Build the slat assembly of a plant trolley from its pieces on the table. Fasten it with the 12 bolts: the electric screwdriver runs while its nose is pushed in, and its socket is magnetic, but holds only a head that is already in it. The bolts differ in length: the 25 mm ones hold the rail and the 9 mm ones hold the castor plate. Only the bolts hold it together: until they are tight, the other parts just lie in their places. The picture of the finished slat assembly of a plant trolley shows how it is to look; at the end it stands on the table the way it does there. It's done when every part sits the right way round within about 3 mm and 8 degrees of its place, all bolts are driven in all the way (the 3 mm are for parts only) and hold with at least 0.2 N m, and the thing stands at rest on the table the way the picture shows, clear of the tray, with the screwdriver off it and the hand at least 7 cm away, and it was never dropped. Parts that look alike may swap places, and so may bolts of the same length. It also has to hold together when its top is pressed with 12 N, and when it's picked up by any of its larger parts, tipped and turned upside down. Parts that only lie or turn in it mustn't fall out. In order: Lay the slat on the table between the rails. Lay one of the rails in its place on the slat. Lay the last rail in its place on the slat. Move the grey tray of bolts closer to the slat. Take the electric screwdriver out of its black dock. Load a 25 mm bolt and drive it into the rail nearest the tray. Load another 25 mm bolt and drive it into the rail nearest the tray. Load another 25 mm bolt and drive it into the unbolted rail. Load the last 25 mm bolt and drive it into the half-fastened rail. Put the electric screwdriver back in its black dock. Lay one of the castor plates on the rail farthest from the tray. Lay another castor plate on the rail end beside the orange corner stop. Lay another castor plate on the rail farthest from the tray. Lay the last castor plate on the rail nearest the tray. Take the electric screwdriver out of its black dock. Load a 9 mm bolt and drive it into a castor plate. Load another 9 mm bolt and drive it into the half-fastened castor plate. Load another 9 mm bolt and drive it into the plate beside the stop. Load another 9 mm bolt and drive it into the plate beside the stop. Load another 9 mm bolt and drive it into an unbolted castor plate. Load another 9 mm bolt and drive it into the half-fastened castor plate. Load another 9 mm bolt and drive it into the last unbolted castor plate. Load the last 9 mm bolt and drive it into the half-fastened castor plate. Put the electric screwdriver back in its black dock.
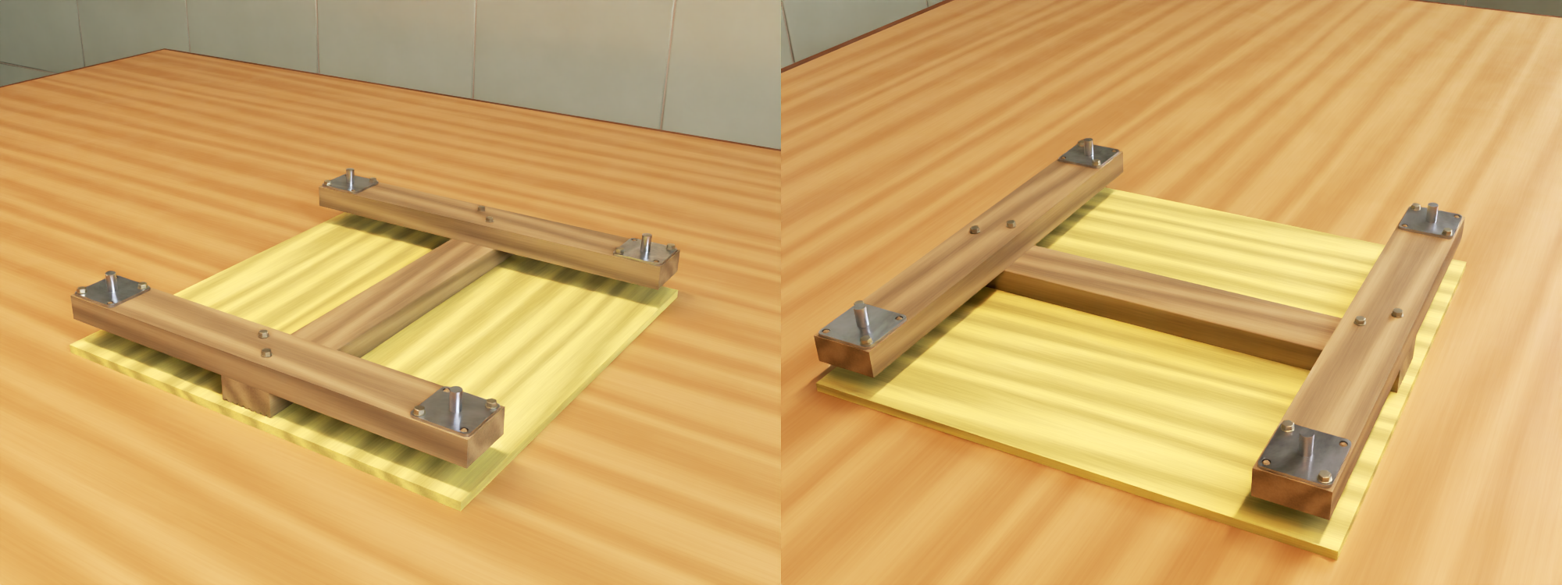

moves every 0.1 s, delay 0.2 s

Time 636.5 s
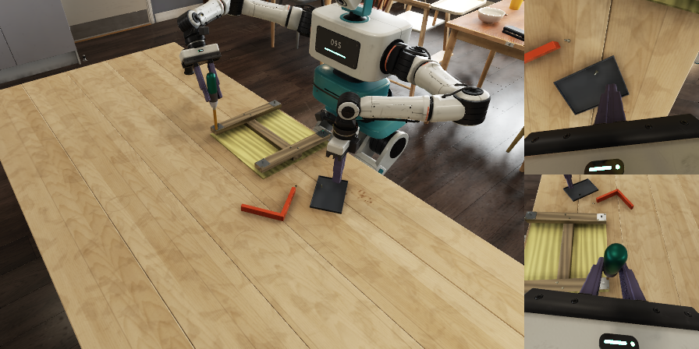C541 R460669542530577444412500453032e472622648 L559706479500600500553500585000e633632468

hold
R500507501
R500507502
hold
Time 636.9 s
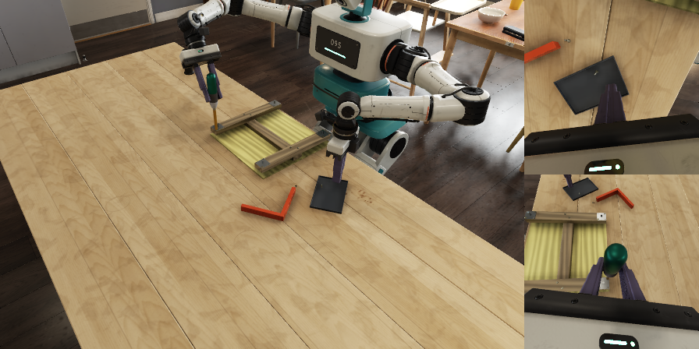C541 R460669542530577444412500453032e472622647 L559706479500600500553500585000e633632468

hold
R500507501
hold
hold
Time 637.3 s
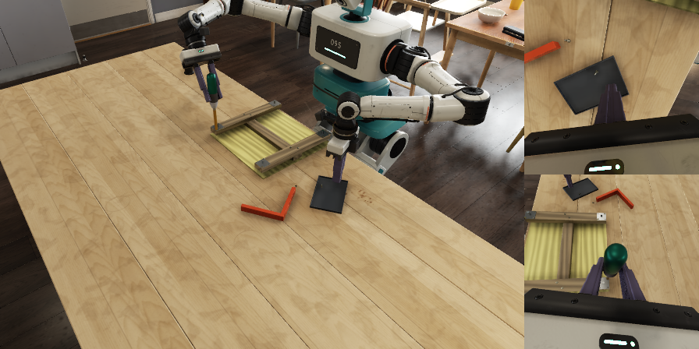C541 R460669542530577444412500453032e472622648 L558706479500600500553500585000e633632468

R500508501
hold
hold
R500508501
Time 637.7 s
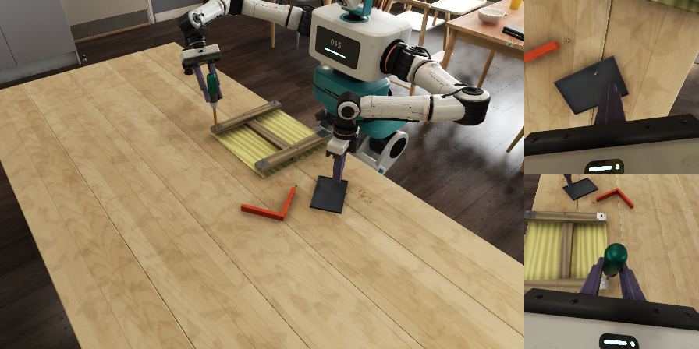C541 R460669542530577444412500453032e472622648 L558706479500600500553500585000e633632468

R499508502
hold
hold
R500508502
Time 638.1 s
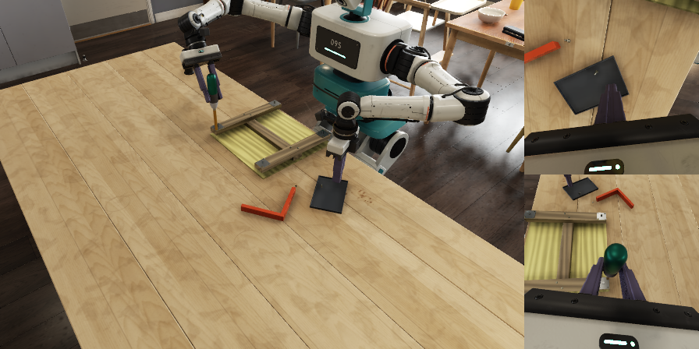C541 R460669542530577444412500453032e472622648 L559706479500600500553500585000e633632468

hold
R500509502
hold
R500509501
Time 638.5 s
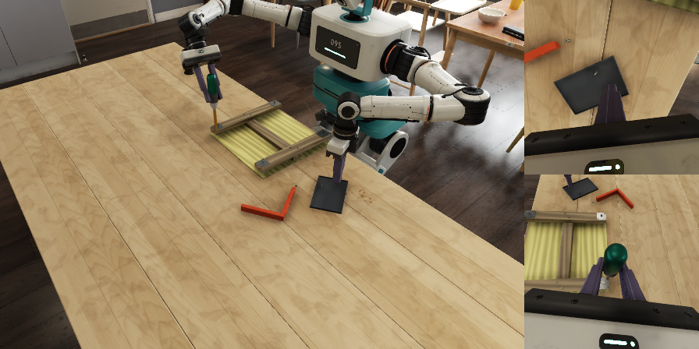C541 R460670542530577444412499453032e472622648 L559706479500600500553500585000e633632468

hold
hold
hold
hold
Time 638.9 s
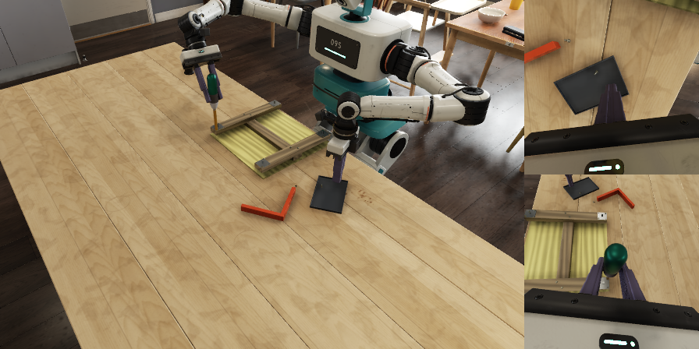C541 R461670542530577444412500453032e472622648 L559706479500600500553500585000e633632468

hold
hold
hold
hold
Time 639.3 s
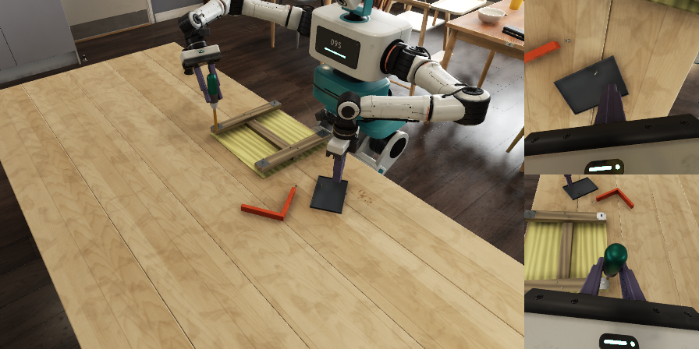C541 R461670542529577444412499453032e472622648 L559706479500600500553500585000e633632468

hold
hold
hold
hold
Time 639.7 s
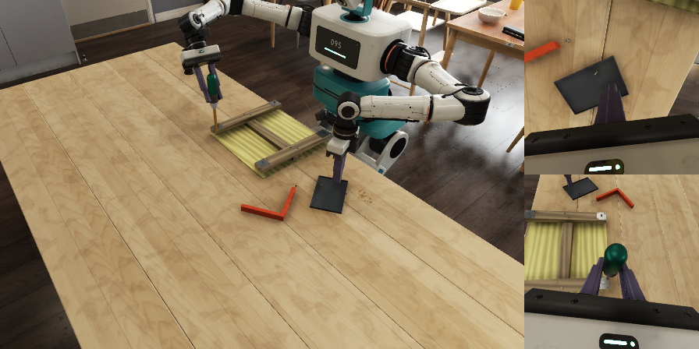C541 R461670542529577444412499453032e472622648 L559706479500600500553500585000e633632468

hold
hold
hold
hold
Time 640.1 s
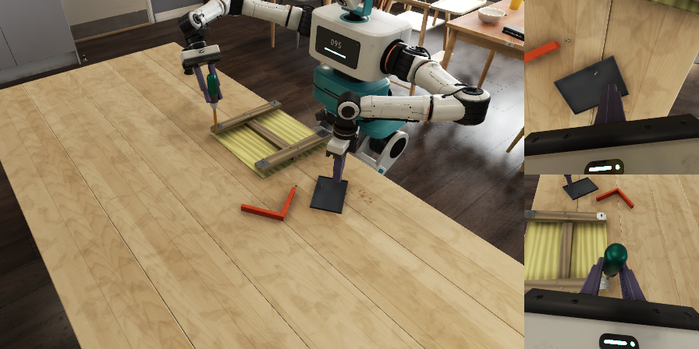C541 R461670542529577444412499453032e472622648 L559706479500600500553500585000e633632468

hold
hold
hold
hold
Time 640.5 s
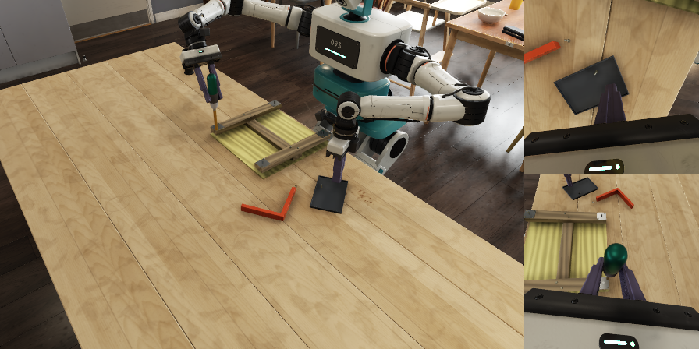C541 R461670542529577444412499453032e472622648 L559706479500600500553500585000e633632468

hold
hold
hold
hold
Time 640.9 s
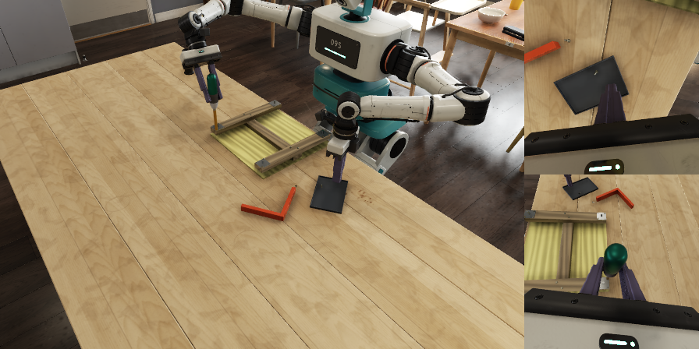C541 R461670542529577444412499453032e472622648 L559706479500600500553500585000e633632468

hold
hold
hold
hold
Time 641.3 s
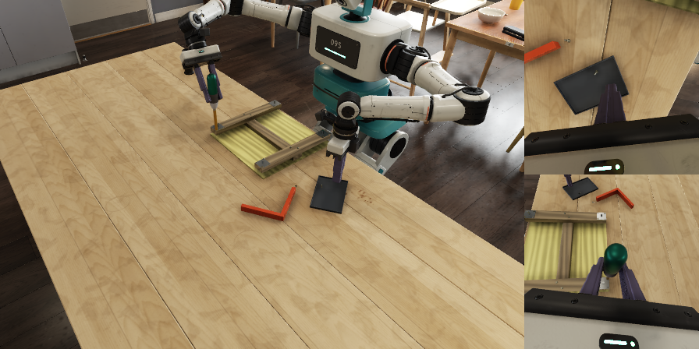C541 R461670542529577444412499453032e472622648 L559706479500600500553500585000e633632468

hold
hold
hold
hold
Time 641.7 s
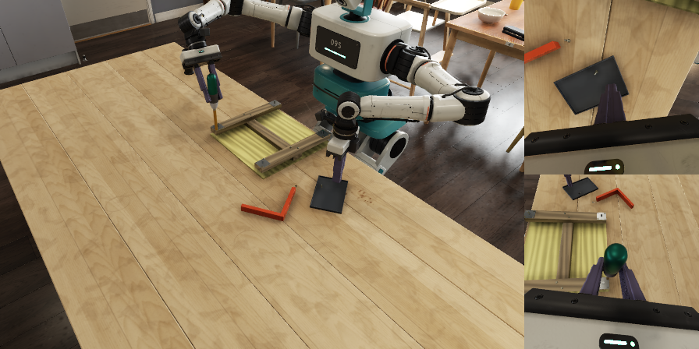C541 R461670542529577444412499453032e472622648 L559706479500600500553500585000e633632468

hold
hold
hold
hold
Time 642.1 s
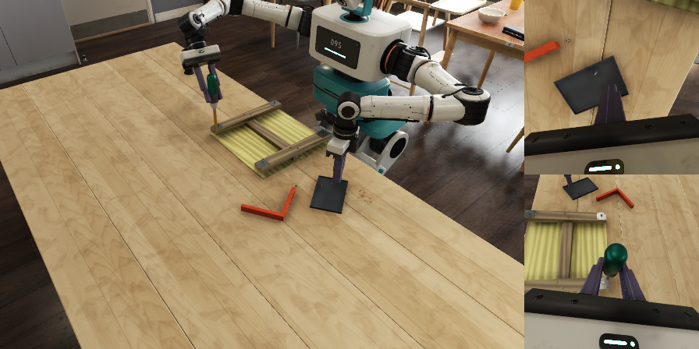C541 R461670542529577444412499453032e472622648 L559706479500600500553500585000e633632468

hold
hold
hold
hold
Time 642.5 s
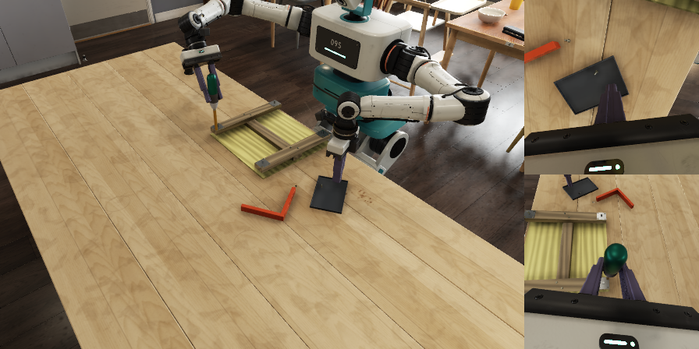C541 R461670542529577444412499453032e472622648 L559706479500600500553500585000e633632468

hold
hold
R500508501
R500505501502498500500
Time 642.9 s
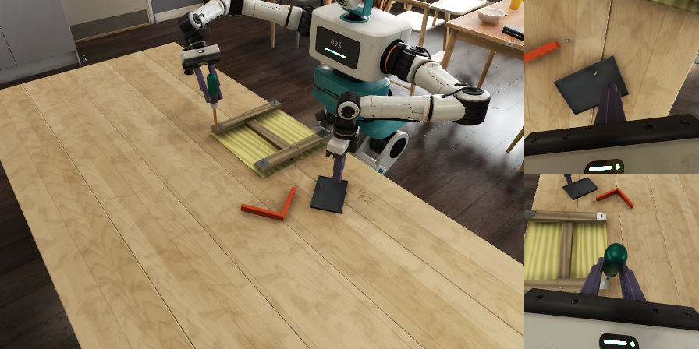C541 R461670542529577444412499453032e472622648 L559706479500600500553500585000e633632468

R500502500502497500500
R500500500501497500500
R500499500501498500500
R500498500
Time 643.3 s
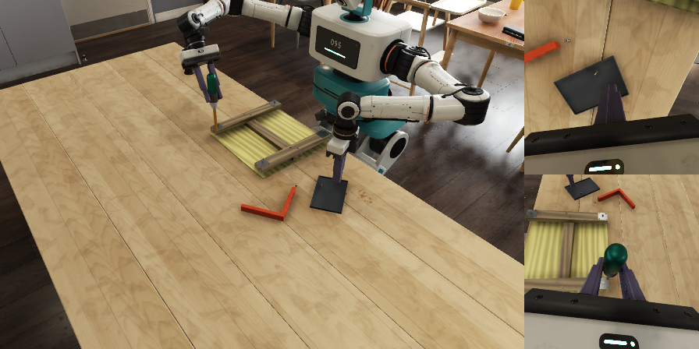C541 R461669542531578445413500451032e472622646 L558706479500600500553500585000e633632468

R501496500
R501495500
R501494500
R500496500
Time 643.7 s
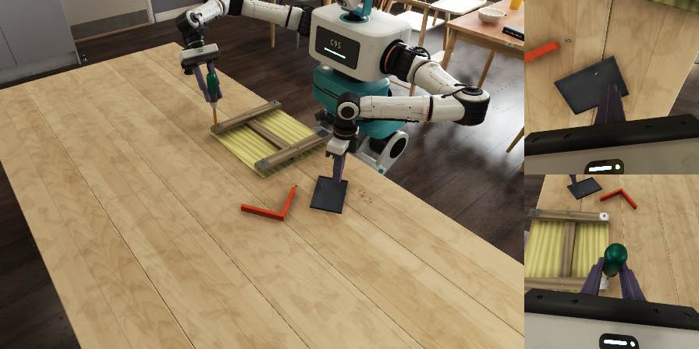C541 R461668542532578446414500449032e472621646 L558706479500600500553500585000e633632468

hold
hold
hold
hold
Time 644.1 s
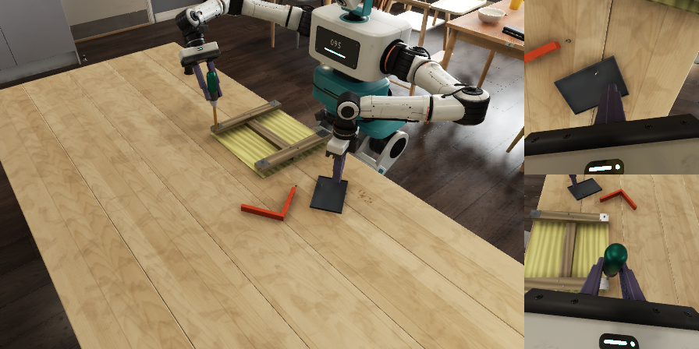C541 R461667542532578446414500449032e472621645 L558706479500600500553500585000e633632468

hold
hold
R500499500
hold
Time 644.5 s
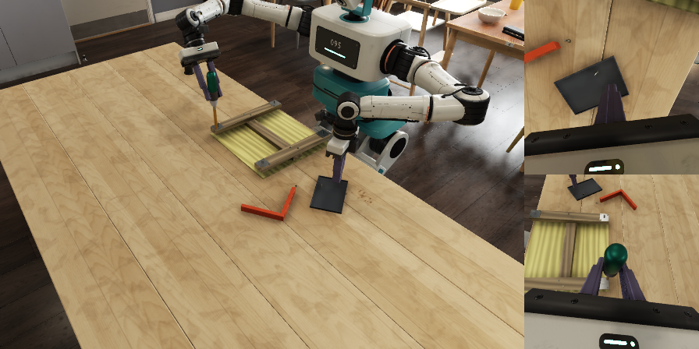C541 R461667542532578446414500449032e472621645 L558706479500600500553500585000e633632468

hold
hold
hold
hold
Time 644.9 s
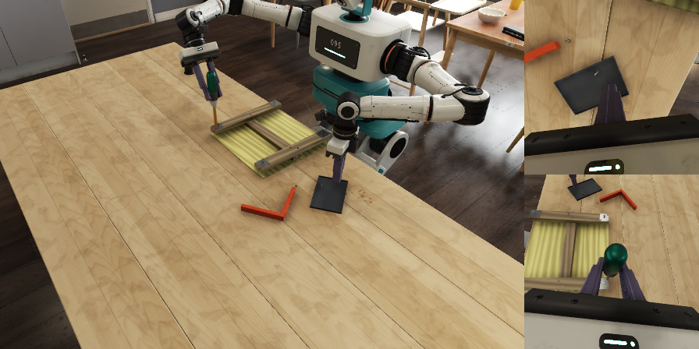C541 R461667542532578446414500449032e472621645 L558706479500600500553500585000e633632468

hold
hold
hold
hold
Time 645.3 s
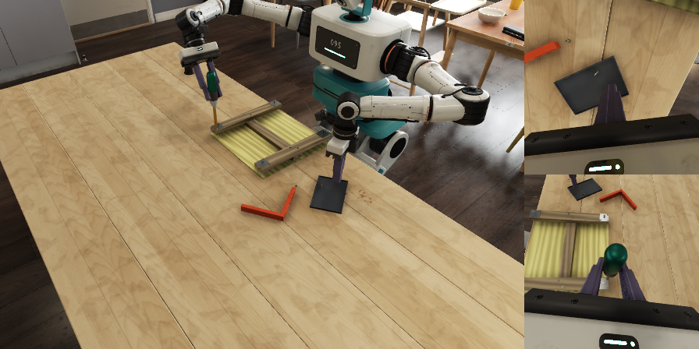C541 R461667542532578446414500449032e472621645 L558706479500600500553500585000e633632468

hold
hold
hold
hold
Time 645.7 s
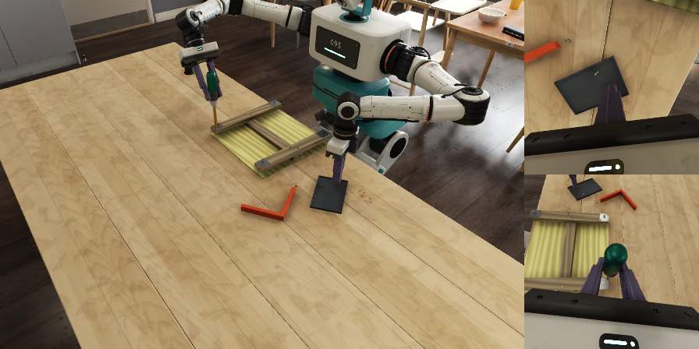C541 R461667542532578446414500449032e472621645 L558706479500600500553500585000e633632468

hold
hold
hold
hold
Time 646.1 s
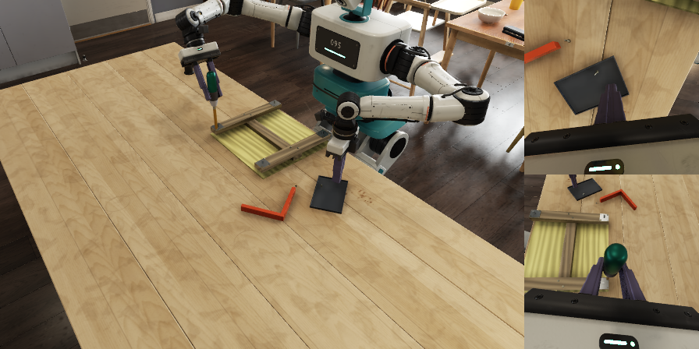C541 R461667542532578446414500449032e472621645 L558706479500600500553500585000e633632468

hold
hold
hold
hold
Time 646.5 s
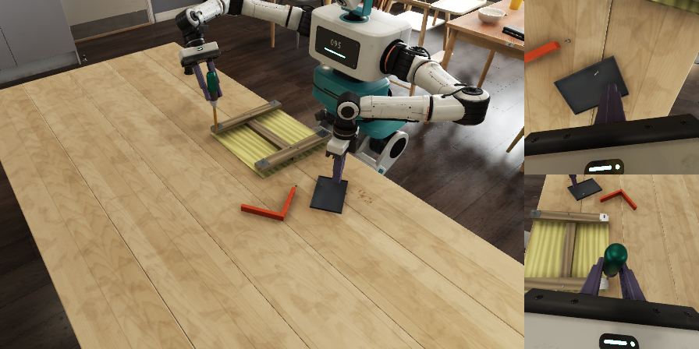C541 R461667542532578446414500449032e472621645 L558706479500600500553500585000e633632468

hold
hold
hold
hold
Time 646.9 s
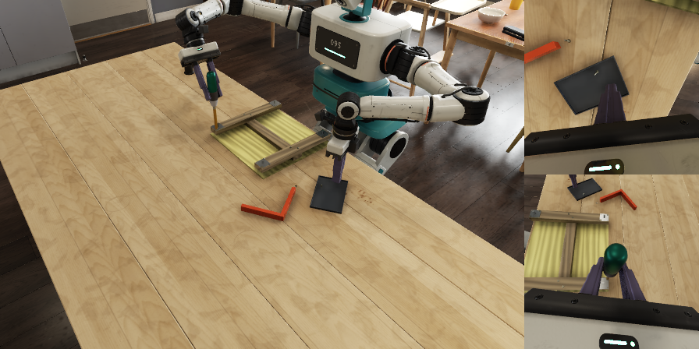C541 R461667542532578446414500449032e472621645 L558706479500600500553500585000e633632468

hold
hold
hold
hold
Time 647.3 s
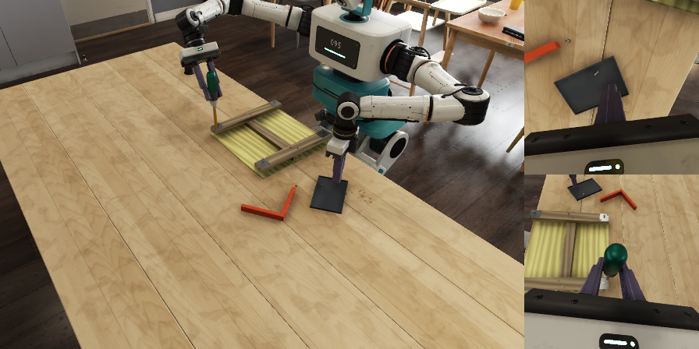C541 R461667542532578446414500449032e472621645 L558706479500600500553500585000e633632468

hold
hold
hold
hold
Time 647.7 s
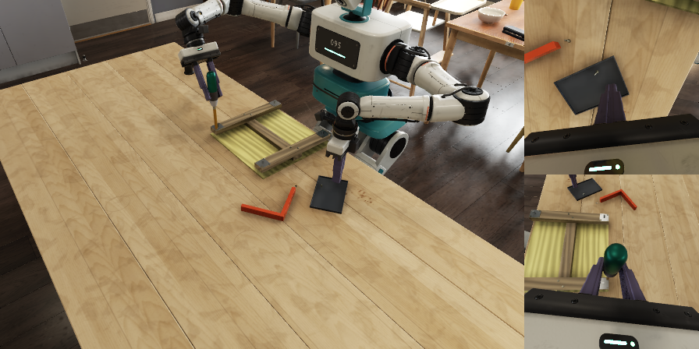C541 R461667542532578446414500449032e472621645 L558706479500600500553500585000e633632468

hold
hold
hold
hold
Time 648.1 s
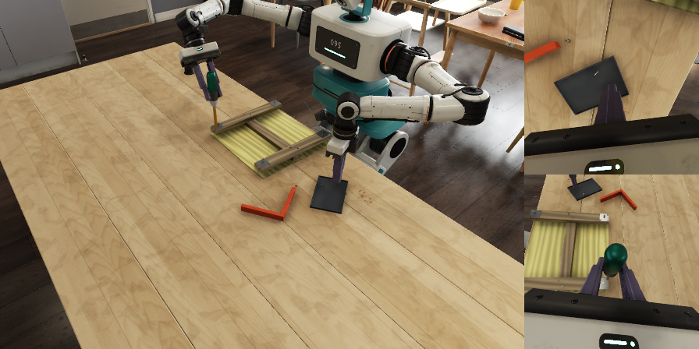C541 R461667542532578446414500449032e472621645 L558706479500600500553500585000e633632468

hold
hold
hold
hold
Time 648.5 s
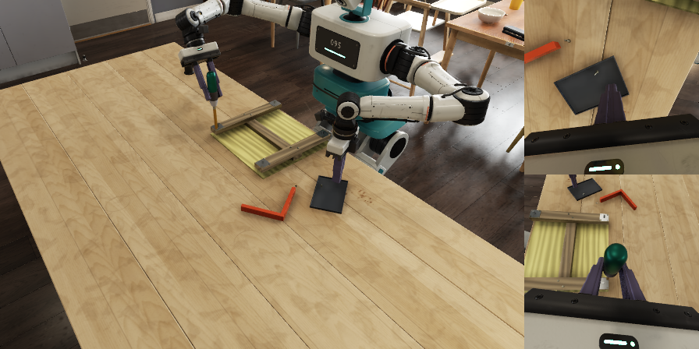C541 R461667542532578446414500449032e472621645 L558706479500600500553500585000e633632468

hold
hold
hold
hold
